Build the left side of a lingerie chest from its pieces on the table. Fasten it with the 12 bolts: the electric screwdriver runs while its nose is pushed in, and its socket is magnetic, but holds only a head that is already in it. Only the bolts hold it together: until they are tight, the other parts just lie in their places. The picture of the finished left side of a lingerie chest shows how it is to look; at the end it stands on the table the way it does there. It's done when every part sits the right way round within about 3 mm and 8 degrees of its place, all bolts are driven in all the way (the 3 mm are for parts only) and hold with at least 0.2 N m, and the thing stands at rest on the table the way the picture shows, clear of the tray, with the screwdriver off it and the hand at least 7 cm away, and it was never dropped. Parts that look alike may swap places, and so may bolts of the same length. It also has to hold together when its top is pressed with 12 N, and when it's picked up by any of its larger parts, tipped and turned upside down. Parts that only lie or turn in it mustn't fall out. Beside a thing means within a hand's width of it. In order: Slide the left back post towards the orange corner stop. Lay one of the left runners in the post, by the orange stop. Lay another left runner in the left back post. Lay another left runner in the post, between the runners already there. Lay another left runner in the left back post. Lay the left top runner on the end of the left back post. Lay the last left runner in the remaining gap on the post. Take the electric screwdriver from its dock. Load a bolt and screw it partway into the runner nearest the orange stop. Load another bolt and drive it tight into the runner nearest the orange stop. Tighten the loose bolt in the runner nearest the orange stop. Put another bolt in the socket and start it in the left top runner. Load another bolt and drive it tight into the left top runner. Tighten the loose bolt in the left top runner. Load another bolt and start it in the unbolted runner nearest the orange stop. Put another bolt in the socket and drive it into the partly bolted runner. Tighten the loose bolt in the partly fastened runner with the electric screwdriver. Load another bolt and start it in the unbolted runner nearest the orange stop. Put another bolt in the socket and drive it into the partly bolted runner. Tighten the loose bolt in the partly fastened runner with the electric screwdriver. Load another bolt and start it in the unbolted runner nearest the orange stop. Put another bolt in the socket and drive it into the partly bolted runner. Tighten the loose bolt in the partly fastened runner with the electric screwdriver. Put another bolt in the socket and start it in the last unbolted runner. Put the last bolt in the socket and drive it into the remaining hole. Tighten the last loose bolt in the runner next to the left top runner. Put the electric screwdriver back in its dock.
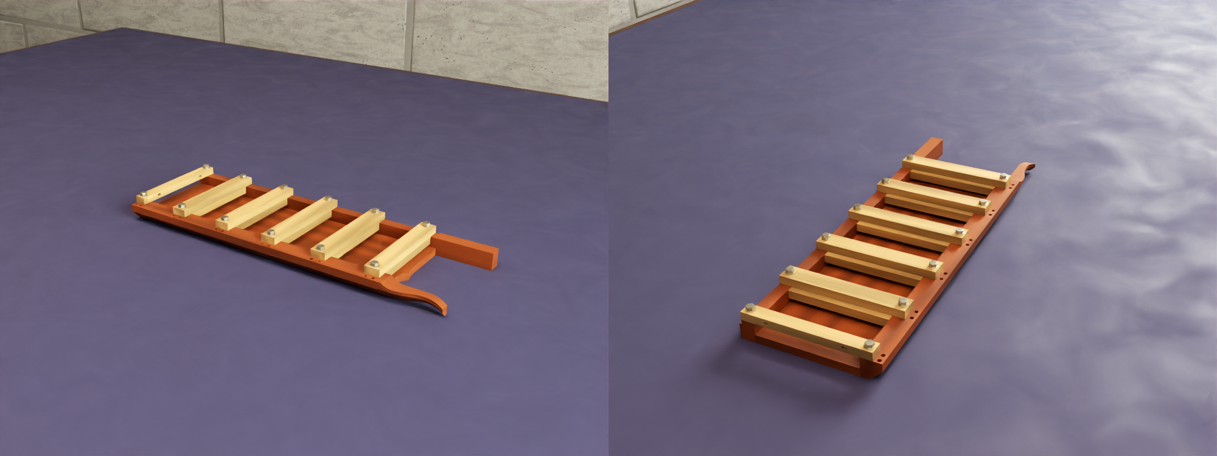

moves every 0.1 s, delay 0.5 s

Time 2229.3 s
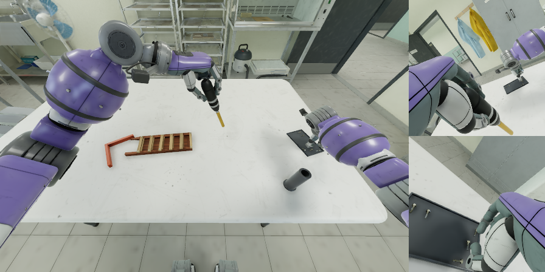C550 R627629342502600497600498501008t517530607i518564608m506544574r490541566e600569269 L504555337541591511415542467022t515475624i524438625m506439626r490457556e416563287 E500550

R500506499500506499500
R500506499500503499500
hold
hold
hold
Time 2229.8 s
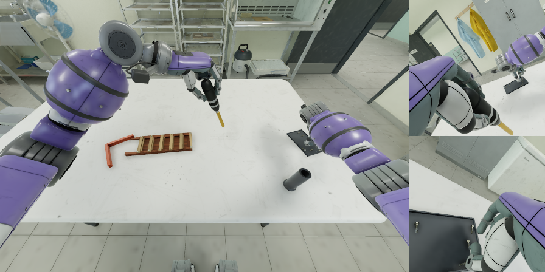C550 R627630342503600499596497473008t517530607i518564608m506544574r490541566e594570276 L504555337541591511415542467022t515475624i524438625m506439626r490457556e416563287 E500550

hold
R500500500
hold
hold
hold
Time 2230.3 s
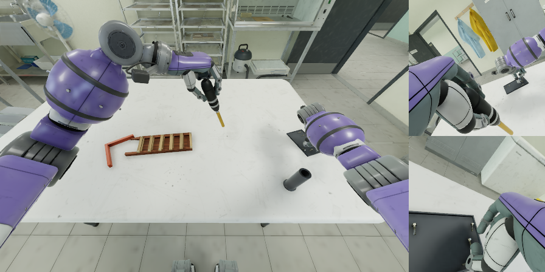C550 R627632342504600499595496469008t517530607i518564608m506543574r490541566e592570277 L504555337541591511415542467022t515475624i524438625m506439626r490457556e416563287 E500550

hold
hold
hold
hold
Lm500512495
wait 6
Lt502478494
hold
hold
hold
hold
hold
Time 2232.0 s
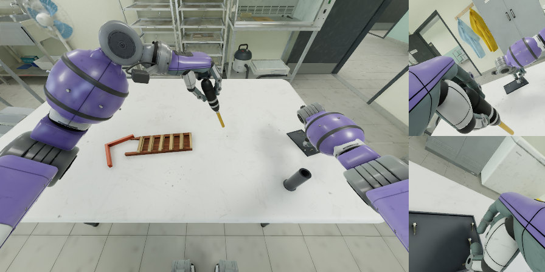C550 R627632342504600499595496469008t517530607i518564608m506543574r490541566e592570277 L504555337541591511415542467022t515475624i524438625m506439626r490457556e416563287 E500550

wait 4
R500503500 L498503497
R501507500501501501500 L494509491
R502510499 L491514487
R502511498 L490516485
R502510498500501500500 L491515485
R501509499 L493513487
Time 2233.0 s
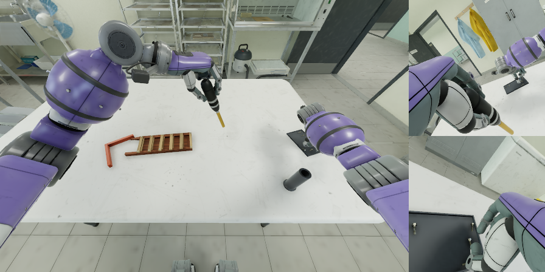C550 R627632342504600499595496469008t517530607i518564608m506544574r490541566e592570277 L504556336541591511415542467022t515476624i524438625m506439626r490457556e415563287 E500550

R500506500 L495508492
R500505500 L498503496
R500504501
R500505500
R499506500
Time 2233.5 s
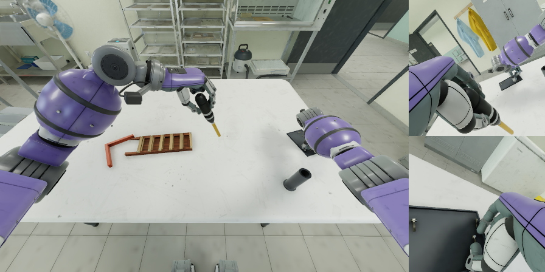C550 R628637342503600499594497467008t517530607i518564608m506544574r490541566e590571278 L500563329541591511415542467022t515476624i524438625m506439626r490457556e409568279 E500550

L501500501
Rt501499500
hold
hold
Rt502499501
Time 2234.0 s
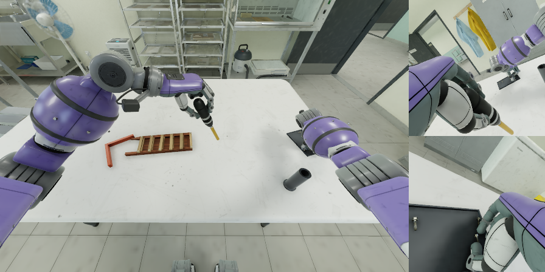C550 R628638342503600500594497467008t517531606i518564608m506543574r490541566e590571279 L499564328541591511415542467022t515476624i524438625m506439626r490457556e408568278 E500550

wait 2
Rt501498502
Ri500499501
R499504500t500504501i501496501
R499502500
R499501500i500495500
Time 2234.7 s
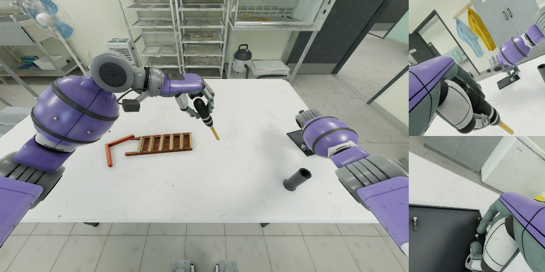C550 R628638342503600500594497467007t518531606i518564607m506543574r490541566e589571279 L499564328541591511415542467022t515476624i524438625m506439626r490457556e409568278 E500550

Ri500495500
Rt499501500i500495500
Rt500501500i501495500
R500502499t500502500i501495500
R500503500t500503500i501495500
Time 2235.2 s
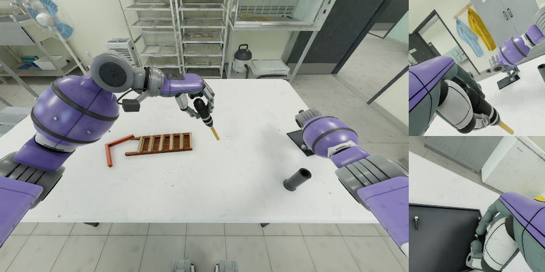C550 R627638342503600500594497467002t518535606i518560608m506543574r490541566e590571278 L499564329541591511415542467022t515476624i524438625m506439626r490457556e409568278 E500550

R501504500i500497500
R500505500t500503500
Rt500500499i500499500
Rt501502498i501497498m500500498r500500498
Rt501503498i501495498m500500497r500500497 Lm499512494
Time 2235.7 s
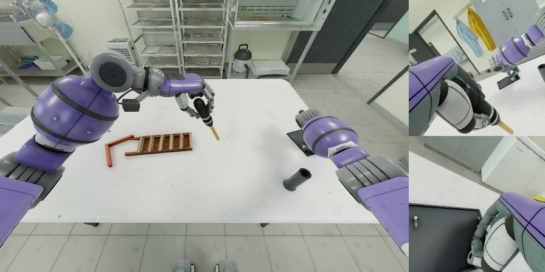C550 R627638342503600499594497467000t518537606i519552607m506543574r490541566e589571278 L499564328541591511415542467022t515476624i524438625m506439626r490457556e408568278 E500550

R500505500m500500497
R500503500i500496499m500500497r500500497
R500502500i500497499m500500497r500500497
R500500499m500500497e504497499
R499497499m500500497r500500497 Lt501477494
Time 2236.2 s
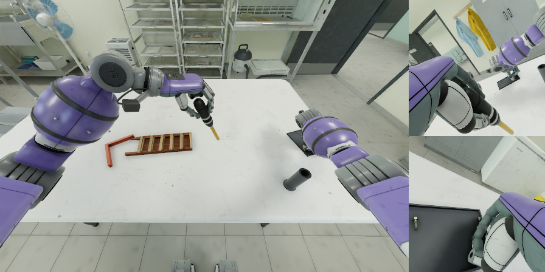C550 R628639342503600500594497467000t518538605i520551606m507544572r490541565e589571279 L499564328541591511415542467022t515476624i524438625m506439626r490457556e409568278 E500550

R500493499t500505498i501496498m500500497
R499490500m500500497r500501497
R500492500m500500497r500501497
R500496500m500500497
Rm500501498r500501498
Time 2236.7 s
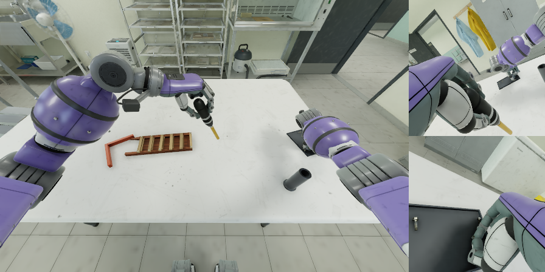C550 R628638342503600499594497467000t518538605i519551607m507544568r490541560e590570278 L499564328541591511415542467022t515476625i524438625m506439625r490457556e408568278 E500550

hold
Rm500501499r500501499
Rt500504499
Rt500503499i500497498 Lm500511495
Rt500502500i500497499m500500501r500500501
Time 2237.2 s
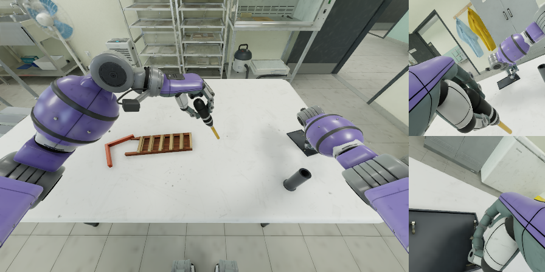C550 R628635342503600499594497467000t518538605i520551607m507544563r490542556e592570277 L499564328541591511415542467022t515476625i524438625m506439625r490457556e408568278 E500550

Rt500501500i500498499m500499502r500500502 Lt500477493
Rm500499503r500499503
Rm500499504r500499503
Rr500499503 Li498509497
Rm500500503
Rt500500499 Lt502478494
